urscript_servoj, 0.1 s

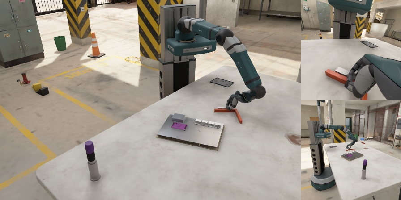R joints -16 86 52 89 -135, 498 92 18, -16 -49 -85, -95 32 0, 0, tips 18 39 106, 19 51 108, 7 44 68. Torso joints 716. Base. Camera 1656 -681 815, -85 22 -48, 27 96 -4
servoj([-0.2832, 1.5023, 0.9010, 1.5567, -2.3476])
rq_move(255)
set_thumb([0.018, 0.039, 0.106])
set_index([0.019, 0.051, 0.108])
set_middle([0.007, 0.044, 0.068])
set_torso([0.716])
set_base([0.000, 0.000, 0.0000])

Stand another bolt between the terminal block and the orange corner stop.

set_thumb([0.018, 0.036, 0.106])
set_index([0.019, 0.053, 0.108])
set_base([0.000, 0.000, -0.0001])
